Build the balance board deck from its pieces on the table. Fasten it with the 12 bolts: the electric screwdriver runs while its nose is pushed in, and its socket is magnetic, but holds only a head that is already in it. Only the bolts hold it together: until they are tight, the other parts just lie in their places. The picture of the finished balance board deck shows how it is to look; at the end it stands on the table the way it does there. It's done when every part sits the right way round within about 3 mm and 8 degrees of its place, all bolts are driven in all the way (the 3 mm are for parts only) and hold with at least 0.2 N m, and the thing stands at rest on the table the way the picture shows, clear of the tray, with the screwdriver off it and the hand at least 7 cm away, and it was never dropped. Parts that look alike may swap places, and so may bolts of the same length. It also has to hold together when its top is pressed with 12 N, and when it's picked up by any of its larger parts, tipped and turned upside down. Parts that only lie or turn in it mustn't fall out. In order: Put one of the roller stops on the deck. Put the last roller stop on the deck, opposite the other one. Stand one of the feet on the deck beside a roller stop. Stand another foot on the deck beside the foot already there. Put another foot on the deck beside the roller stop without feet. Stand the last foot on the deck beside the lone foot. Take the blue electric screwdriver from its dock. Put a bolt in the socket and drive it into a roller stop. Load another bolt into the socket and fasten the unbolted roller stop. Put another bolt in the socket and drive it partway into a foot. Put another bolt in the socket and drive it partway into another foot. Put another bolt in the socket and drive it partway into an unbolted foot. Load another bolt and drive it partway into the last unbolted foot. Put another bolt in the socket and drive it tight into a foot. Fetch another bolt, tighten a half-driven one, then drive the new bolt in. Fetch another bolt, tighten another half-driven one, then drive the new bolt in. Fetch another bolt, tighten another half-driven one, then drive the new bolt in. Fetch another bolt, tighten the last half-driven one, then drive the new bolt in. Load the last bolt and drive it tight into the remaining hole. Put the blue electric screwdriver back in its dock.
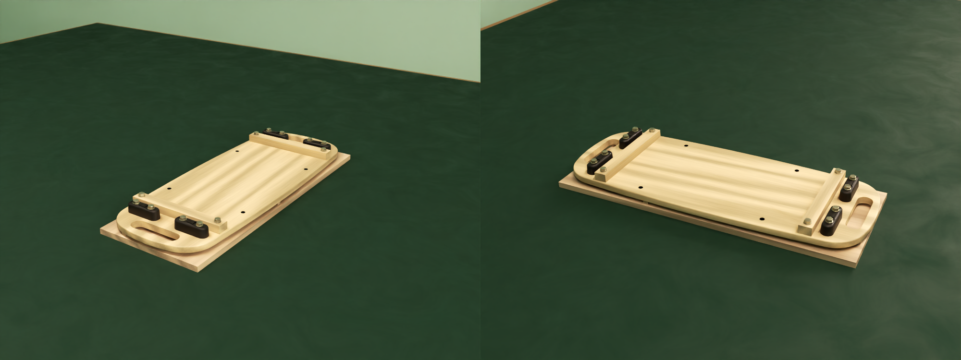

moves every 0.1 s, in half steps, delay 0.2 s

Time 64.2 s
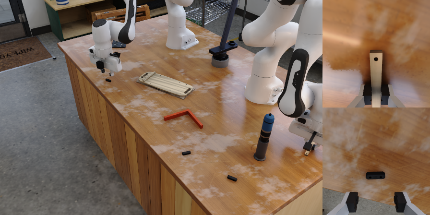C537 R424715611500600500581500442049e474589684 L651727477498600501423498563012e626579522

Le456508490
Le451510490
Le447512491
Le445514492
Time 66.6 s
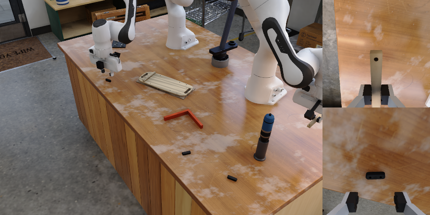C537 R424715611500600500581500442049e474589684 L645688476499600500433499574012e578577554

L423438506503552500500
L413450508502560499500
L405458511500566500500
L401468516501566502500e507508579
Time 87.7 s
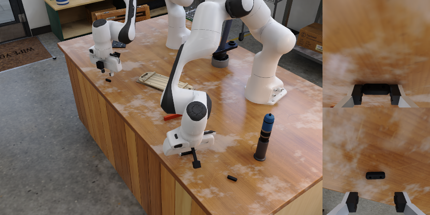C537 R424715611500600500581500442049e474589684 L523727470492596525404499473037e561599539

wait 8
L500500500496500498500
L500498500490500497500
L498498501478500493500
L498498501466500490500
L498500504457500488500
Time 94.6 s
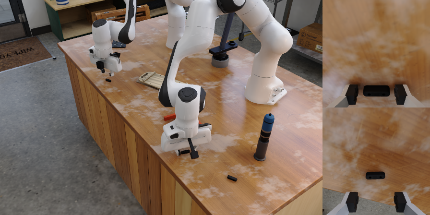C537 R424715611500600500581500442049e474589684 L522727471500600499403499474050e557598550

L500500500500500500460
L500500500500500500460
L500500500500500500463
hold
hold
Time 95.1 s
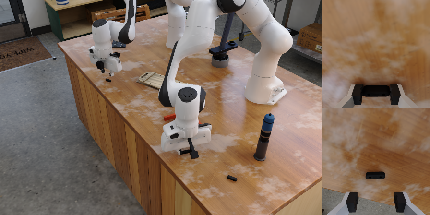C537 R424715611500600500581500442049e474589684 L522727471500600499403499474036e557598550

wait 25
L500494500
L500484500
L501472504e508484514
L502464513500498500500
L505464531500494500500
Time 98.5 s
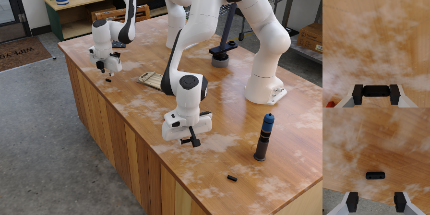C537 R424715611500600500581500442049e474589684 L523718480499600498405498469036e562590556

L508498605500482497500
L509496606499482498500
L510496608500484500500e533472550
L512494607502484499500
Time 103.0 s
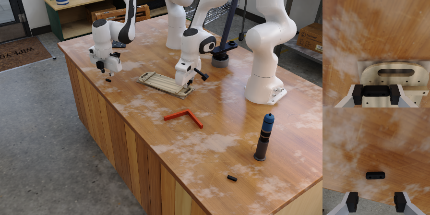C537 R424715611500600500581500442049e474589684 L532720586500600498443498418036e590574600

L499512498
L500512500
L500510500
L498506501
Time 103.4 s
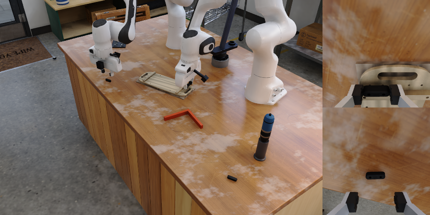C537 R424715611500600500581500442049e474589684 L532722586500600498443498418036e588576603

L497504500
hold
hold
hold
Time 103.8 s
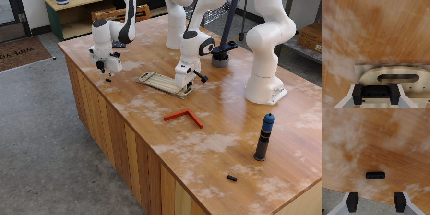C537 R424715611500600500581500442049e474589684 L532723586500600498443498418036e587577603

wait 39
L500504500500500500514
L500504500500500500508
hold
L500500500
hold
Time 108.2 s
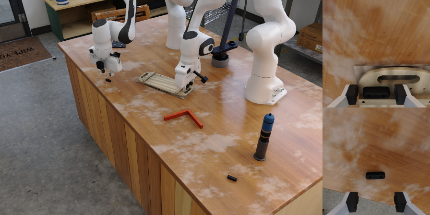C537 R424715611500600500581500442049e474589684 L532724586500600498443498418045e587577603

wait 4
L500498500
L500490500
L500480500
L499470496500498500506
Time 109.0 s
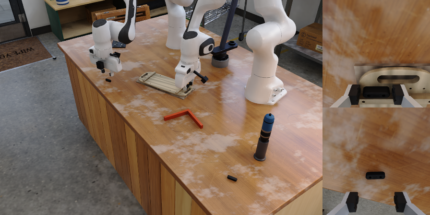C537 R424715611500600500581500442049e474589684 L532723586500600498443498418044e587577603

L498462484500492500500
L497456465500484500500
L497454443499474498500
L494456426500464500500
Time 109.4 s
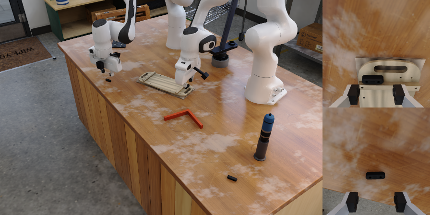C537 R424715611500600500581500442049e474589684 L532716584500600498447498415050e592573598

L489462412500456500500e520484459
L488468403500452500500
L485468400500450500500
R500500500 L487468399500450500500
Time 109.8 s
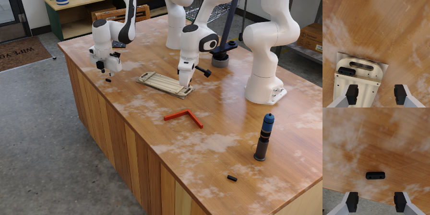C537 R424715611500600500581500442049e474589684 L530707567500600498472498404050e598567587

L489468398499452498500
L491472398499454498500
L496478395498456501500
L502484393498458501500
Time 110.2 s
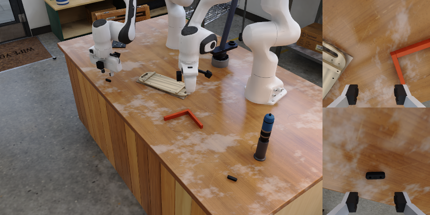C537 R424715611500600500581500442049e474589684 L528701545502600499509499400050e598567585

L507484392500458500500e469508488
L510484393500460500500
L512486393497462500500
L516490395497462500500
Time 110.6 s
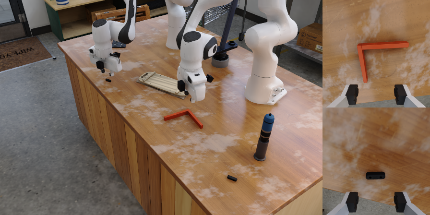C537 R424715611499600500581500442049e474589684 L529697522502600499540499409050e593568582

L522498396500466500500
L527504397500470500500
L531510399498472501500e449526470
L534512400498474501500
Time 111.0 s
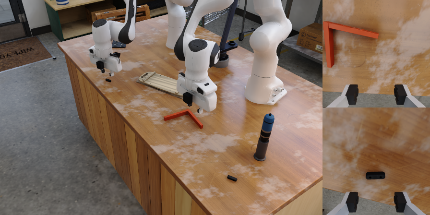C537 R424715611499600500581500442049e474589684 L533696500502600500563498423050e585571577

L536512399500474500500
L537514400500476500500
L541518402498480501500e455538451
L547522403498482501500
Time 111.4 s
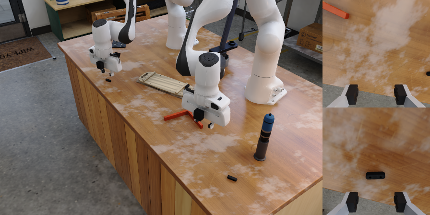C537 R424715611499600500581500442049e474589684 L541698478503600500577498437050e574577569

L548524405497484500500
L550524405497484500500
L552524411498486501500
L553526419498488501500e485542437
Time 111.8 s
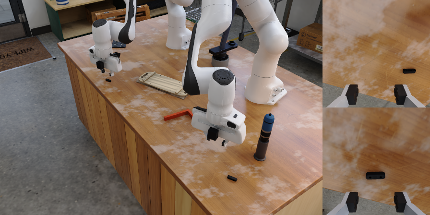C537 R424715611499600500581500442049e474589684 L551703457503600500585498448050e566586556

L545532429498488501500
L534536444498490501500
L525536460498494501500
L514532478
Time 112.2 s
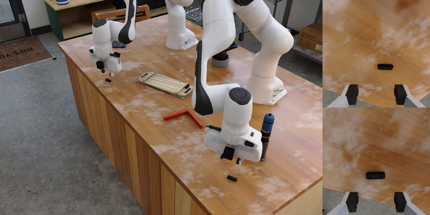C537 R424715611499600500581500442049e474589684 L561710441503600501590498456050e562595543

L506524491
L499512498
L498504501
hold
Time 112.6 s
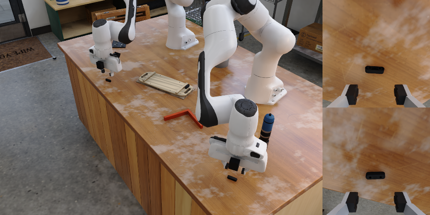C537 R424715611499600500581500442049e474589684 L564716437502600501591498458050e562600536

hold
hold
hold
hold
hold
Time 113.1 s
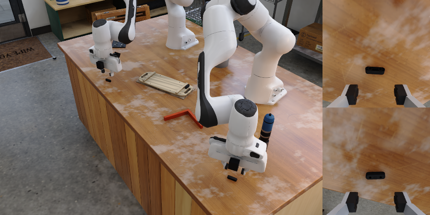C537 R424715611500600500581500442049e474589684 L564716437502600500591498458050e562601536

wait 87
L500500500502500499500
L500504500509500496500
L498506501520502491500
L498512501538504481500
L498514501553504475500e497568441
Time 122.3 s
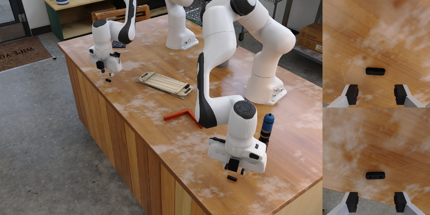C537 R424715611500600500581500442049e474589684 L564717437505600505590498457050e561601535

L502518503561504469500
L502516503561506469500
L504518502555506473500
L504520502545504478500
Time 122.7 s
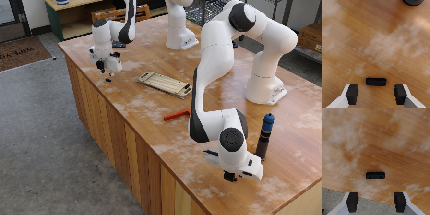C537 R424715611499600500581500442049e474589684 L564720438524588541589497454050e561614524

L502522503531502485500
L502520503515500494500
L503514500506498498500
L500508500
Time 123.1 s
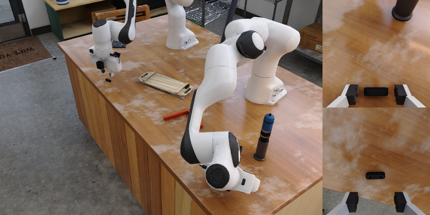C537 R424715611499600500581500442049e474589684 L564724438537570562587497450050e569634509

L500506500
hold
hold
L500500500500500500488
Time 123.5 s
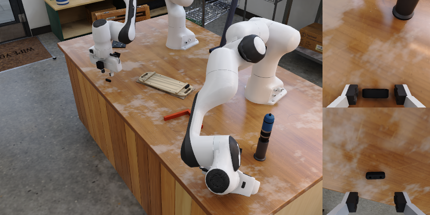C537 R424715611500600500581500442049e474589684 L565726438537568563587498451050e570637508

hold
hold
hold
L500500500500500500462
hold
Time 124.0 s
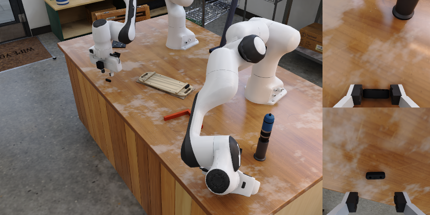C537 R424715611500600500581500442049e474589684 L565726438537568563587498451038e570637508

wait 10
L500500500498500501500
L500500500495500503500
L500500500487500506500
L500500503478500513500
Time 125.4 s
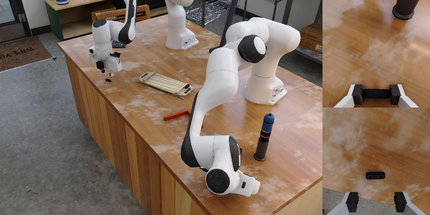C537 R424715611500600500581500442049e474589684 L565726438537569563587498451037e570637508

L500500503467502519500e458428559
L500500503459502522500
L500502503455500522500
L501502502453500524500
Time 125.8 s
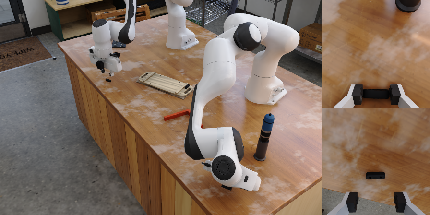C537 R424715611500600500581500442049e474589684 L565726438530580552587499451037e564626515

L501504502453500524500
L501504502453500524500
L501504502454500525500e499458537
L500504500456500524500
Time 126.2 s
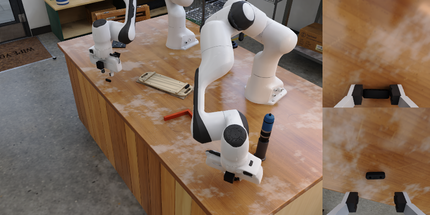C537 R424715611500600500581500442049e474589684 L564726438514597522587499451037e560611528

L501502502461500521500
L503502500470498514500
L503500500481498508514
hold
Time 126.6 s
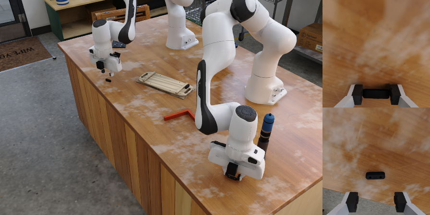C537 R424715611500600500581500442049e474589684 L564727438496599490587499451037e562603533

hold
hold
hold
hold
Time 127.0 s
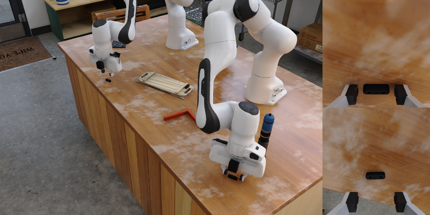C537 R424715611500600500581500442049e474589684 L564727438492598482588498452051e563601532

L498500501505500497500
L497496500514500492500
L498492497522502489500
L501488494524500488500
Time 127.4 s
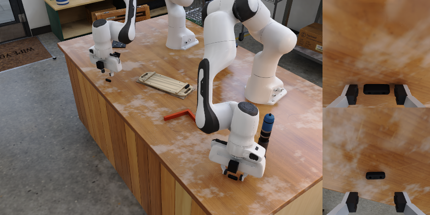C537 R424715611500600500581500442049e474589684 L564727439494599485588498452051e563602533

L499490498519500489500
L498494501510500493500
L501498502503500498500
L502500499
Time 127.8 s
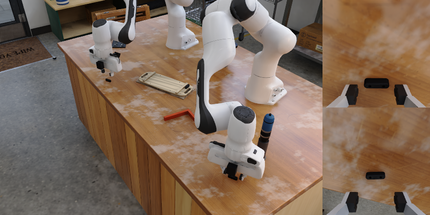C537 R424715611500600500581500442049e474589684 L564725438502600500588498452051e561604533

hold
hold
hold
hold
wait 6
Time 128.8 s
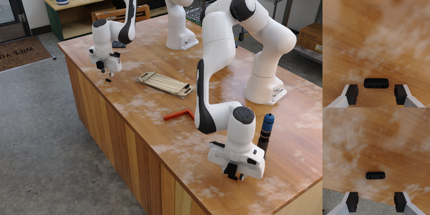C537 R424715611500600500581500442049e474589684 L564725438502600500588498452051e561604533

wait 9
L501500502
L502502503
L501508502500502500500
L500512503
L500512503
L498506501
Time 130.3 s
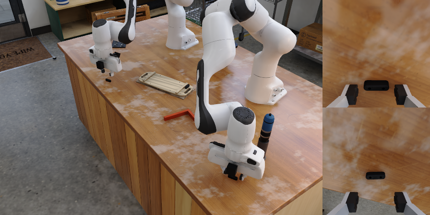C537 R424715611500600500581500442049e474589684 L564726438503600500587498451051e561604533

hold
L500500500
L500500500500500500460
L500500500500500500460
L500500500500500500460
hold
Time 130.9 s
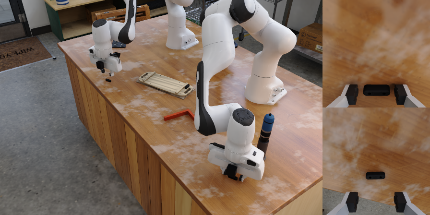C537 R424715611500600500581500442049e474589684 L564727439503600500587498451051e561605532

L500500500500500500490
L500500500500500500490
L500500500500500500490
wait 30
L500498500
L500492500
L498484501
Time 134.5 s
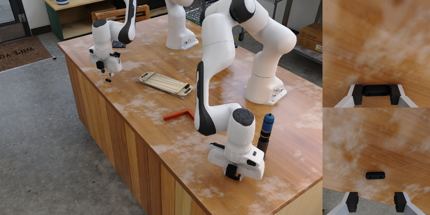C537 R424715611500600500581500442049e474589684 L564727439503600500587498451036e561605532

L496474505
L494466512
L483462524500502500500
L470468541502506499500e498470543
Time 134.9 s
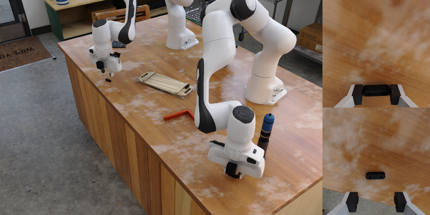C537 R424715611500600500581500442049e474589684 L564724439502600500587498451036e561603534

L457478560502508499500
L448488576500508500500
L443494582500510500500e497474558
L441496586502510499500
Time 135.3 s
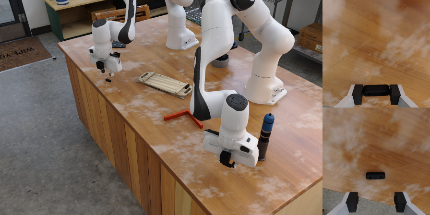C537 R424715611500600500581500442049e474589684 L558717448502600500585498448036e562596542

L444496587502512499500
L445496588500516500500
L450498592500520500500e508478553
L454498594502520499500
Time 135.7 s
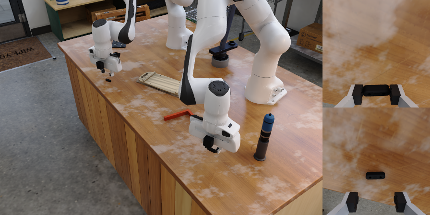C537 R424715611500600500581500442049e474589684 L546716466502600500581498442036e562590554

L457500595502522499500
L458502593500524500500
L460502595500528500500
L463498597502530499500e522482541
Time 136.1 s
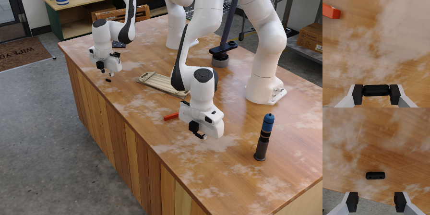C537 R424715611500600500581500442049e474589684 L535715486502600499571498430036e565585565

L472494598502534499500
L480494600500538500500
L483496600500542500500
L484498602500544500500
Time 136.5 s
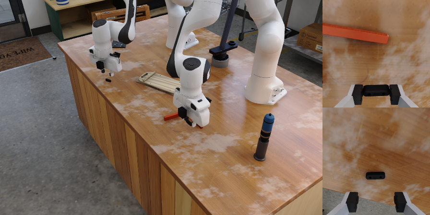C537 R424715611500600500581500442049e474589684 L527715506502600499553498415036e570580573

L490498603502546499500e531482527
L494496602502546499500
L495498604502548499500
L496498606501552502500
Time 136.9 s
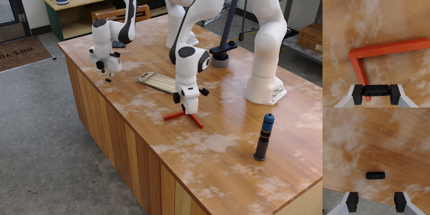C537 R424715611500600500581500442049e474589684 L524714528502600498523498403036e577576579

L499498606501554502500
L502496604500554500500
L505498597502552499500
L504500588502548499500
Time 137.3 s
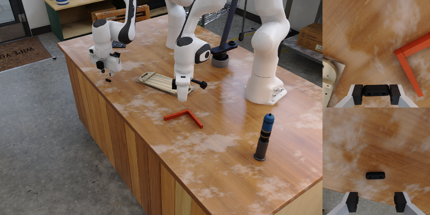C537 R424715611500600500581500442049e474589684 L523714551501600498484498401036e584572582

L504510571502538499500
L503518552500528500500e491510526
L501524529501516502500
L499524513
